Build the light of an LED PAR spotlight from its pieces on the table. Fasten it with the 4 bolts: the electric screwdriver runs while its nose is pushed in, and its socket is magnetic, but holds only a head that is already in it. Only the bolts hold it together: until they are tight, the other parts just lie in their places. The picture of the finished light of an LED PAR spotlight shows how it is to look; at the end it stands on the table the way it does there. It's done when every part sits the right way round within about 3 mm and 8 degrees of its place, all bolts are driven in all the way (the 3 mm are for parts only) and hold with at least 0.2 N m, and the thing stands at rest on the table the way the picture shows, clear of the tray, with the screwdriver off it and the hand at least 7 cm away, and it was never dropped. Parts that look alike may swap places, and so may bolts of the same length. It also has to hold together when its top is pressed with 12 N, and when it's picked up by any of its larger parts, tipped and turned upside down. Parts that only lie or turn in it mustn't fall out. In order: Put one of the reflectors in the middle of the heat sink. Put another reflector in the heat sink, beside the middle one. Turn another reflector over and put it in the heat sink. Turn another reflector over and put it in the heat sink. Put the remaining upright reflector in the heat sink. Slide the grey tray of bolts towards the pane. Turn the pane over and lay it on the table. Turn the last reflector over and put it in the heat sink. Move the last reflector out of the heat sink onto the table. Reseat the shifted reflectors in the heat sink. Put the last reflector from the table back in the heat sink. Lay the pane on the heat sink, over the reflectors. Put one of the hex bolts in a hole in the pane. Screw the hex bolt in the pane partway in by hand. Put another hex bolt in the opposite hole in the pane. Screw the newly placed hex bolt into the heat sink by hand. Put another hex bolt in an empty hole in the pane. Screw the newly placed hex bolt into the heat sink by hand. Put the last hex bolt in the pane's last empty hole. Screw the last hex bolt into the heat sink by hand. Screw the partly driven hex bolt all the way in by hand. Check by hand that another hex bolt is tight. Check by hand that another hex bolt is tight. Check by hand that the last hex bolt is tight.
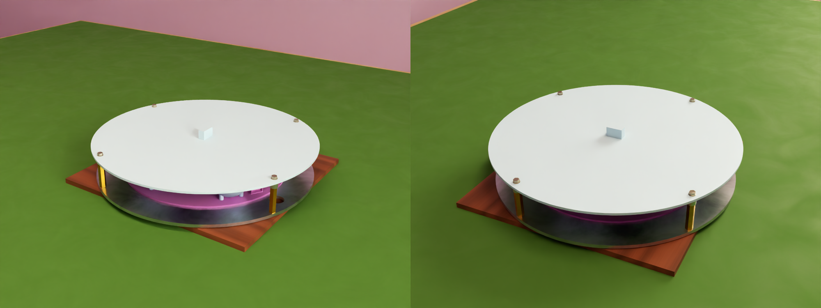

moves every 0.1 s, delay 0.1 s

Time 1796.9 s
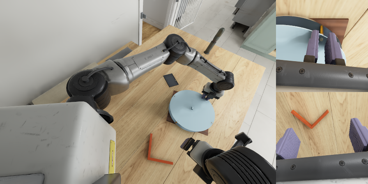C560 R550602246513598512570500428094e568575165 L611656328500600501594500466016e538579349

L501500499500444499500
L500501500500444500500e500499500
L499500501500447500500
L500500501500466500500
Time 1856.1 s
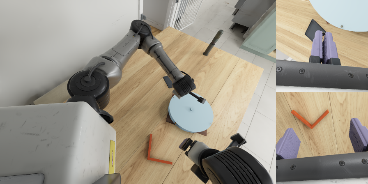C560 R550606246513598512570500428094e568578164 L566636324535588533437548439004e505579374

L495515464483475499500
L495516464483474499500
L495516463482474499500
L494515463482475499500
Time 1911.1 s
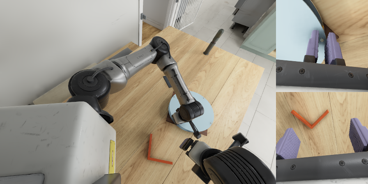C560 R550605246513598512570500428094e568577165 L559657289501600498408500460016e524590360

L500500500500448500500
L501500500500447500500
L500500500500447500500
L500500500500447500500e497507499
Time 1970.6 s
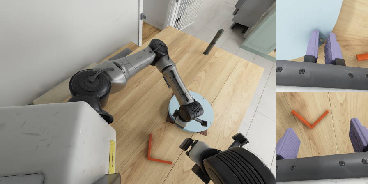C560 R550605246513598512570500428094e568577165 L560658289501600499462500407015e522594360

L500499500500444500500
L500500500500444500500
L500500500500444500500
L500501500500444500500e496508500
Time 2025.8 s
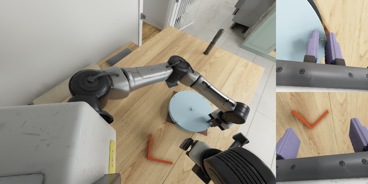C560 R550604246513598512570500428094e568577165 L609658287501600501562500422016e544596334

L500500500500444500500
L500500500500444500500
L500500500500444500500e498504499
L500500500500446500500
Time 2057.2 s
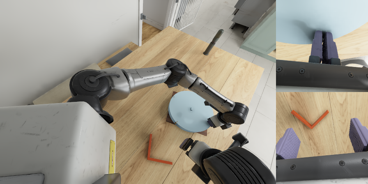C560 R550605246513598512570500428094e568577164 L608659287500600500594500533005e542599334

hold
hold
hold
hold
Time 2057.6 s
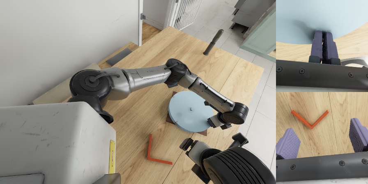C560 R550605246513598512570500428094e568577164 L608659287500600500594500533005e542599334

hold
hold
hold
hold
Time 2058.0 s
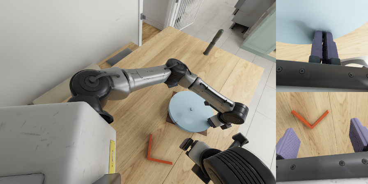C560 R550605246513598512570500428094e568577164 L608659287500600500594500533005e542599334

hold
hold
L497514500
L496517500
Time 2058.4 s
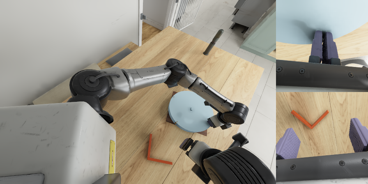C560 R550605246513598512570500428094e568577164 L608659287500600500594500533005e542599334

L495520500
L494523500501501500500
L494524501501516501500
L494525501501537501500
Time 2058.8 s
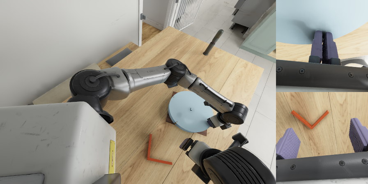C560 R550605246513598512570500428094e568577164 L608659287501600501595499531005e542600334

L494525501501551501500
L494525501500555501500e500502498
L494525501501556501500
L494525501501557501500
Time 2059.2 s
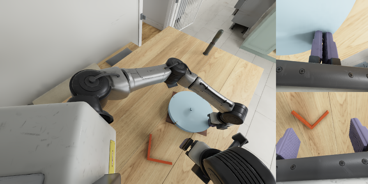C560 R550605246513598512570500428094e568577164 L608659287501600500593499463005e543597334

L494525501501557501500
L494525501501556501500e501503497
L495520500501541501500
L496514500501519501500
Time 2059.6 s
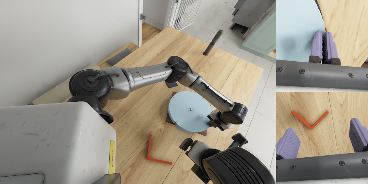C560 R550605246513598512570500428094e568577164 L609659287502600500541499409005e543595335

L497508500
L499501500
L499499500500501501500
L500498500500501501514
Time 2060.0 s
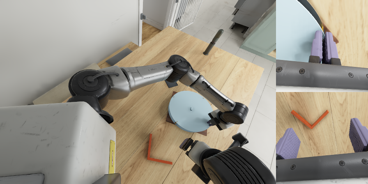C560 R550605246513598512570500428094e568577165 L609659287502600500533500406005e544594335

L500498500500500501511
hold
hold
hold
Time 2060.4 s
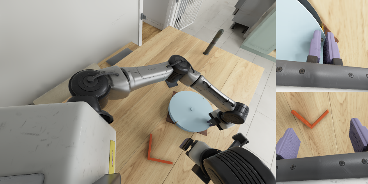C560 R550605246513598512570500428094e568577165 L609658287502600500533500406017e544594334

hold
hold
hold
hold
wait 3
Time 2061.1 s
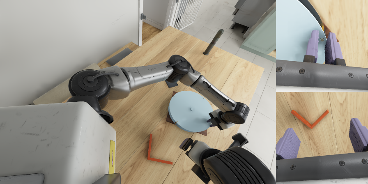C560 R550605246513598512570500428094e568577164 L609658287501600500533500406016e544594334

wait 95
L500499500500500500508
L500493501500502500500
L500485503500505500500
L501484509500513500500
L500488514500522500500
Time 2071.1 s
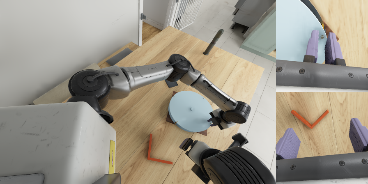C560 R550605246513598512570500428094e568577164 L609654288501600500528500404019e544592336

L500493517500528500500
L500497517500529500500
L501500518500530500500e496494509
L501500518500530500500
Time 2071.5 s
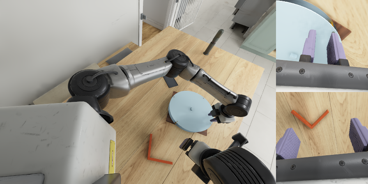C560 R550605246513598512570500428094e568577164 L609652294502600500489500401024e542590340

L502500519500530500500
L501499518500530500500
L501500518500530500500
L501500519500530500500
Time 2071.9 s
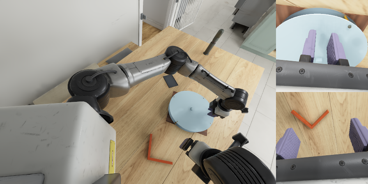C560 R550605246513598512570500428094e568577165 L609652302502600499448500415024e540588344

L501500519500530500500
L501499518500530500500e496494506
L501499518500530500500
L502499519500530500500
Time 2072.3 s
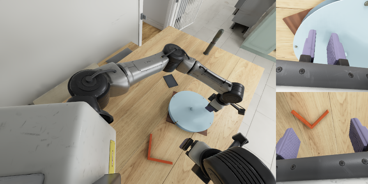C560 R550605246513598512570500428094e568577164 L610652309501600498417500444024e538587346

L501501519500530500500
L500500519500530500500
L500500519500530500500
L500499519500531500500
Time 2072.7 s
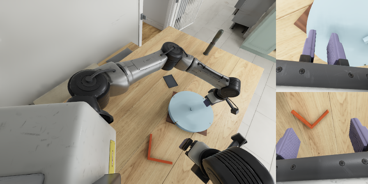C560 R550606246513598512570500428094e568577164 L610652317500600498401500484024e536587349

L500500517500529500500
L500501516500526500500e497496505
L501502513500521499500
L501502510501515499500
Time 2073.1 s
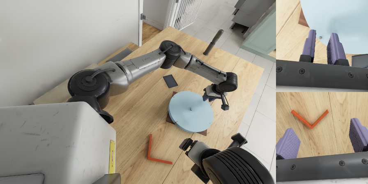C560 R550605246513598512570500428094e568577164 L610652324500600498403500524024e535586351

L500503506500510500500
L500504504500507500500
L500503502500505500500
L500503501
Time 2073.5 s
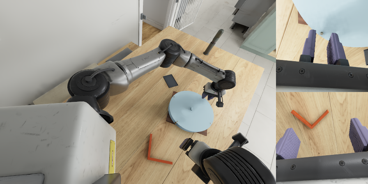C560 R550605246513598512570500428094e568577164 L610653327500600498407501537024e535586351

L500504500500502500500
L500504500
L500503500
hold
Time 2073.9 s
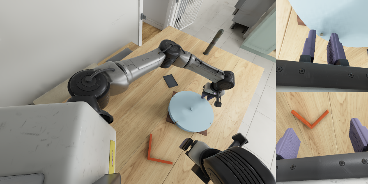C560 R550605246513598512570500428094e568577165 L610654327500600498408501540024e535587351

hold
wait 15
L501501501500500500492
L501504501
L501506501
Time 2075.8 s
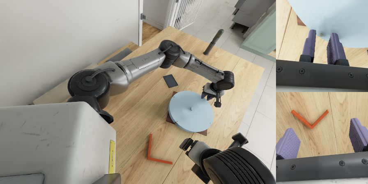C560 R550605246513598512570500428094e568577164 L610655327500600498408501540024e535587350

L500506501
L500505502
L500504502
L500503501
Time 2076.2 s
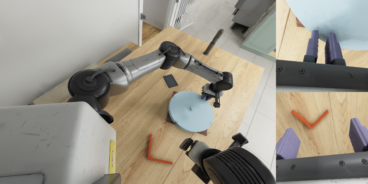C560 R550605246513598512570500428094e568577164 L610657328500600498408501540016e535589350

hold
hold
hold
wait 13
L500500500500495500500
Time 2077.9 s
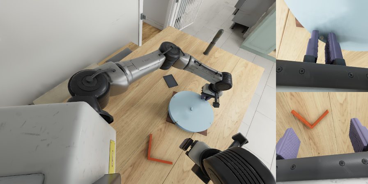C560 R550605246513598512570500428094e568577164 L610658328500600498408501540016e535589350

L500500500500488500500
L500500499500479500500
L500500499500472500500
L500500500500467500500e501498499
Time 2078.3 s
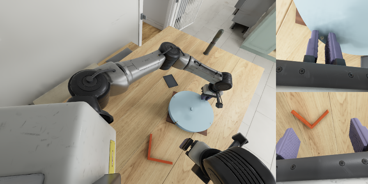C560 R550605246513598512570500428094e568577164 L610658327501600498401501513016e535589350

L500500500500467501500
L500500500500476500500
L500501500500489500500
hold
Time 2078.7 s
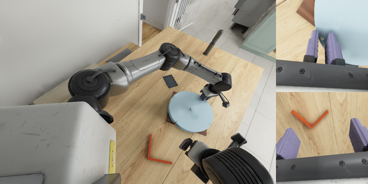C560 R550606246513598512570500428094e568577164 L610659328501600498402500480016e535590350

hold
hold
hold
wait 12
L500500500500495500500
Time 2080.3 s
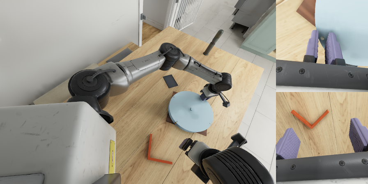C560 R550606246513598512570500428094e568577164 L611659328501600498402500480016e535590349

L500500499500488500500
L500500499500474500500
L500500499500458500500
L500500500500449500500e500500501
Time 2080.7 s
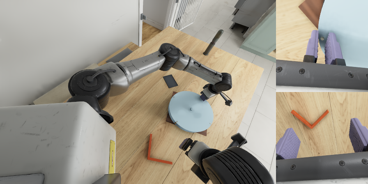C560 R550606246513598512570500428094e568577164 L611659327501600498416500447016e535590349

L500500501500447500500
L500499501500446500500
L499499500500445500500
L500500499500446500500e500500500
